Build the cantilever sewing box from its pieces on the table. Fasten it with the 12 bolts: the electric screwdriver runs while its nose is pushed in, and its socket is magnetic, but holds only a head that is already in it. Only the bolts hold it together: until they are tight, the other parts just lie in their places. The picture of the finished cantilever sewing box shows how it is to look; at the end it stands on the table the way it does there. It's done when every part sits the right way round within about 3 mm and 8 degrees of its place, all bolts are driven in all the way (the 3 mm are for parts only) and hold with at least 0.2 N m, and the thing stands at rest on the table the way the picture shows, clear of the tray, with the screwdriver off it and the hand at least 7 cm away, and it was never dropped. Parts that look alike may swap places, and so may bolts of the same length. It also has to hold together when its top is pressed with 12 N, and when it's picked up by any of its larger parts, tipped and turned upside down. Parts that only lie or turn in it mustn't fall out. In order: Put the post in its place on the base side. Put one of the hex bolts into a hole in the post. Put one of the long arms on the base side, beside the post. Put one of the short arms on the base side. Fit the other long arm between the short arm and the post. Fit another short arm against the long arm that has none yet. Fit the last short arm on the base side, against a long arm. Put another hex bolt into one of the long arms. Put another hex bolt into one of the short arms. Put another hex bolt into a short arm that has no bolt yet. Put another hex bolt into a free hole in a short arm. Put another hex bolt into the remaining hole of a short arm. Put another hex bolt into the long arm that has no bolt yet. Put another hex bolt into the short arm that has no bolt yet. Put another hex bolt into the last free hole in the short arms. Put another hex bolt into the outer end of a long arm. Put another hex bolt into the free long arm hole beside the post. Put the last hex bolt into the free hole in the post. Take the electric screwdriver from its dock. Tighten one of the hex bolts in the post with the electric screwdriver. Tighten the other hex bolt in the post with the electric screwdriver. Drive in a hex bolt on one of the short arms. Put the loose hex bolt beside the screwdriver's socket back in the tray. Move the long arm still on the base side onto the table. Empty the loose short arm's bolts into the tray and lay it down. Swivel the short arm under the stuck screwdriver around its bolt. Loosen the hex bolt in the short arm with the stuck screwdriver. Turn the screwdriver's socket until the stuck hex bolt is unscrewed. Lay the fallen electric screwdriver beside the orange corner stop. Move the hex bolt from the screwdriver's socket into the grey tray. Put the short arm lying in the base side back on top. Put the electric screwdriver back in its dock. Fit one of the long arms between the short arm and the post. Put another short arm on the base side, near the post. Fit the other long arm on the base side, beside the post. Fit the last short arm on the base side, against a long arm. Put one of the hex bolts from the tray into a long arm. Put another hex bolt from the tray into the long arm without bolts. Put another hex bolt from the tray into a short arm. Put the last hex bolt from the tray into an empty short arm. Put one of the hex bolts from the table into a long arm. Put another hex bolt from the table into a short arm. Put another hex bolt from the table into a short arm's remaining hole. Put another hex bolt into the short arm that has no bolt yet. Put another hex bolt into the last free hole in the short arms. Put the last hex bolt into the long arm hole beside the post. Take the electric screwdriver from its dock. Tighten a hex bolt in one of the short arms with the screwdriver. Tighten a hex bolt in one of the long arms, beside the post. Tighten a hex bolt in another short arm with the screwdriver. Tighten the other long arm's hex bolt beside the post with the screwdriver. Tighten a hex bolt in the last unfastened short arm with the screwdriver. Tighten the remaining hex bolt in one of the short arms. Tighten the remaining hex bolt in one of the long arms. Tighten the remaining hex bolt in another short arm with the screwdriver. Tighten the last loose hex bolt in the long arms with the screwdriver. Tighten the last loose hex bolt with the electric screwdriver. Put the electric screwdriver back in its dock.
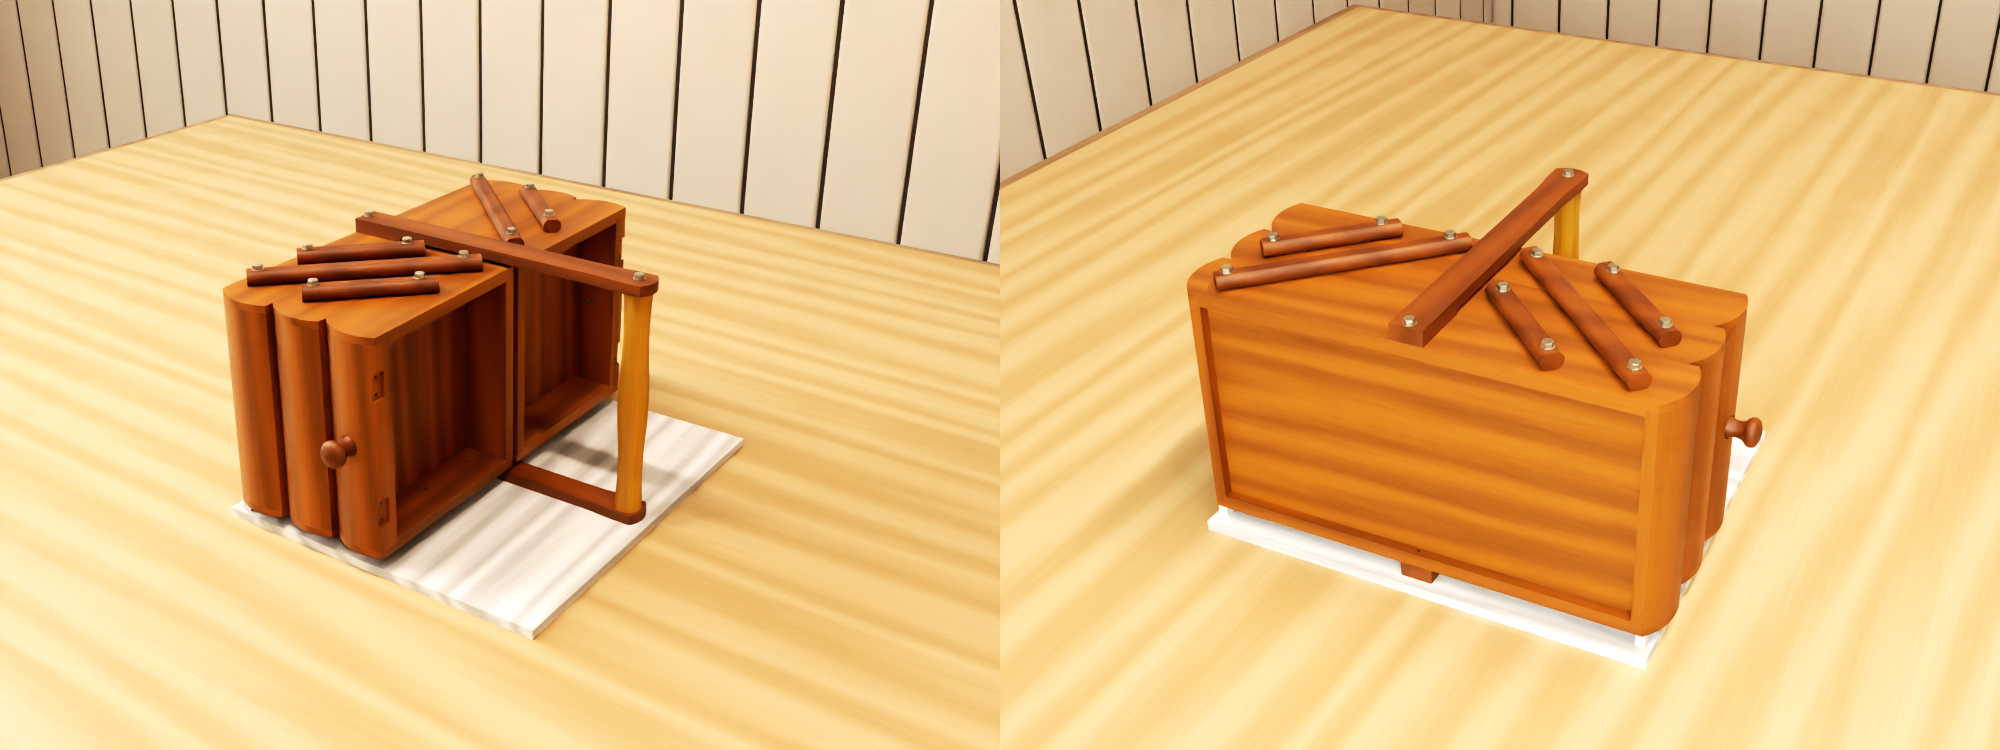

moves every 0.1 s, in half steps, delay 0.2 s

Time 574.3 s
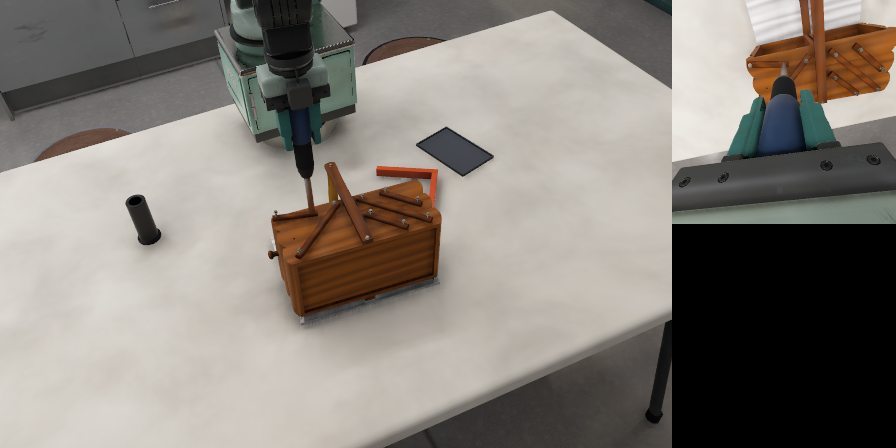C544 R475652453500600497595501530035e461555526

hold
hold
hold
hold
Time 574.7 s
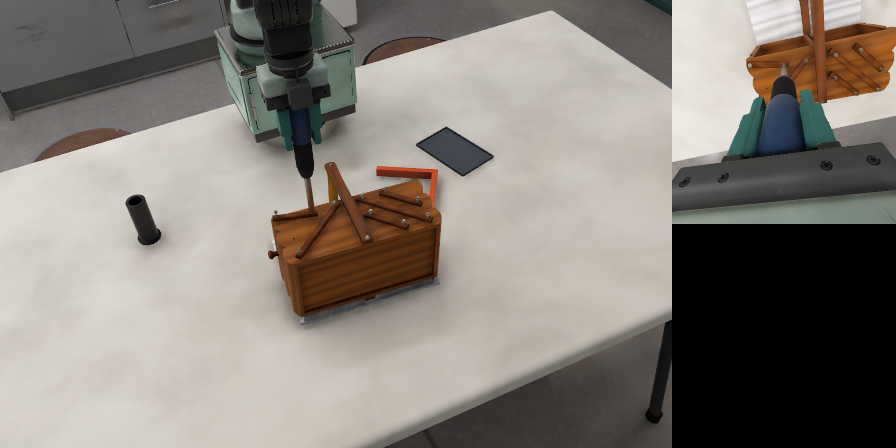C544 R475652453500600497595501530035e461555526

hold
hold
hold
hold
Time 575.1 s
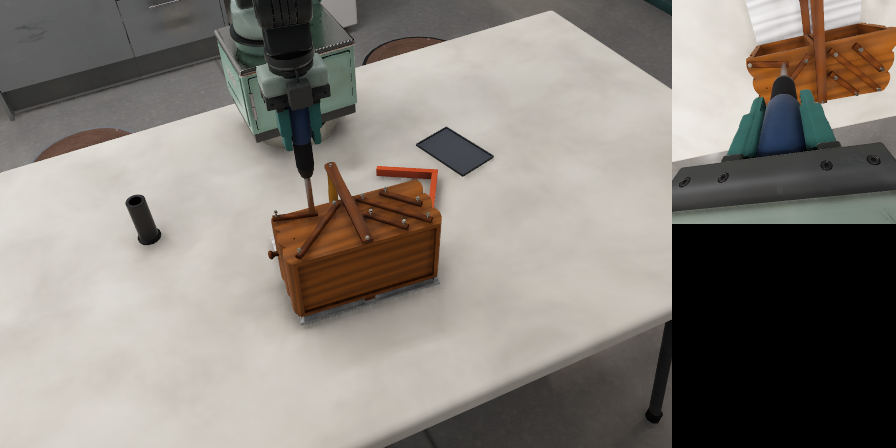C544 R475652453500600497595501530035e461555526

hold
hold
hold
hold
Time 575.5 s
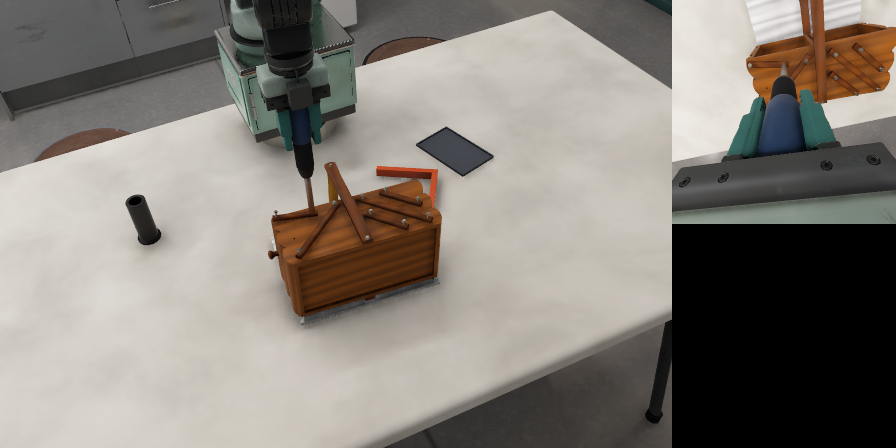C544 R475652453500600497595501530035e461555526

hold
hold
hold
hold
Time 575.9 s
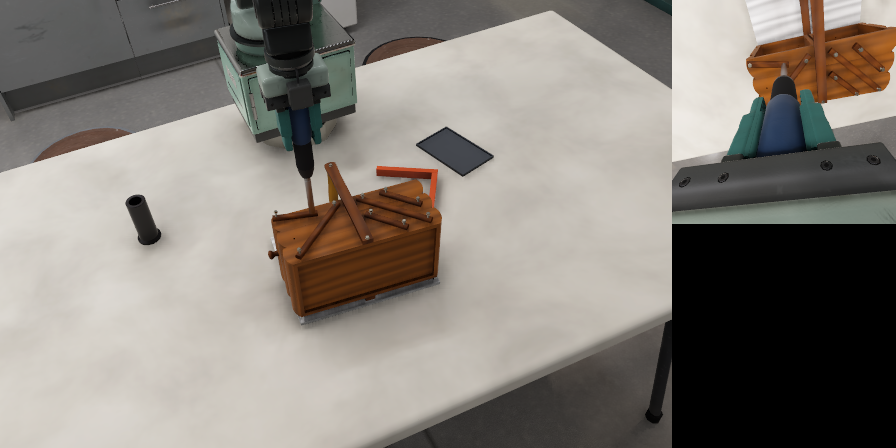C544 R475652453500600497595501530035e461555526

hold
hold
R508508503
R508496503
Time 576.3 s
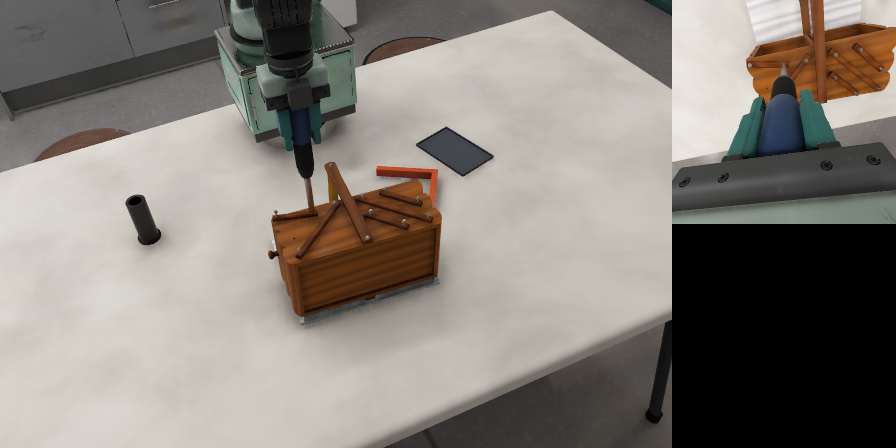C544 R475652453500600497595501530035e461555526

R508484503
R511476503
R517474503
R531478507500500503500
